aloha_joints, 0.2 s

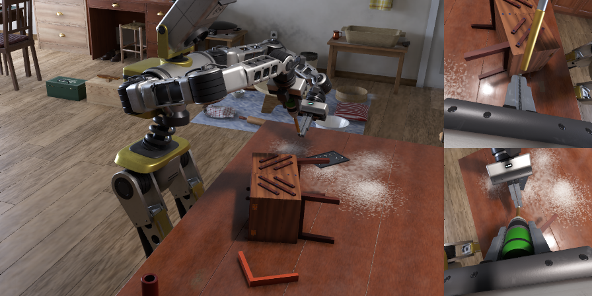R joints 109 14 -92 93 -64 56 -13, 399 128 325, 0 58 -81, 100 0 0, 37. L joints 92 76 -103 104 -44 61 -79, 401 232 194, 0 -75 -66, -100 0 0, 2. Torso joints 393. Base. Camera 987 -1352 885, -45 79 -41, 86 50 2
[1.607, 1.321, -1.795, 1.815, -0.762, 1.070, -1.380, 0.01, 1.904, 0.238, -1.610, 1.629, -1.112, 0.986, -0.222, 0.33, 0.393, 0.000, 0.000, 0.000]

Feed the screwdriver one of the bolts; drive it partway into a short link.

[1.670, 1.325, -1.824, 1.823, -0.750, 1.090, -1.356, 0.00, 1.931, 0.238, -1.595, 1.614, -1.083, 1.007, -0.227, 0.00, 0.380, 0.000, 0.000, 0.000]
